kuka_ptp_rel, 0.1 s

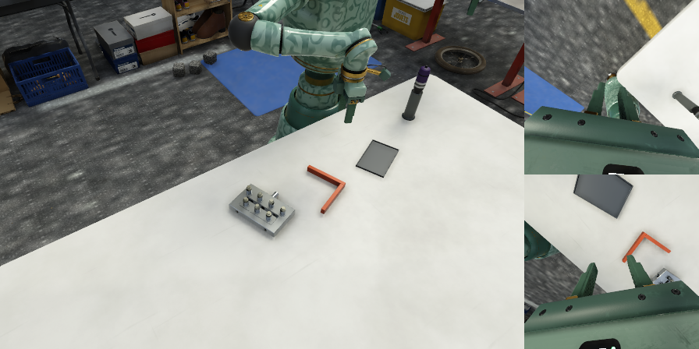R joints 33 86 -31 125 117 -106 22, 350 -398 205, 0 0 -100, 76 -65 0, 54. L joints 58 69 -39 119 138 -139 113, 400 361 267, 0 0 -100, 30 -95 -1, 24. Torso joints 333. Base. Camera 758 -1227 911, -45 51 -74, 75 66 0

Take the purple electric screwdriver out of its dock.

R: PTP_REL {A1 3.17, A2 -2.44, A3 -0.20, A4 0.81, A5 3.08, A6 -5.33, A7 6.31}
R: GRIP(62.4)
L: PTP_REL {A1 0.02, A2 -0.04, A3 -0.02, A4 -0.05, A5 0.00, A6 -0.03, A7 0.00}
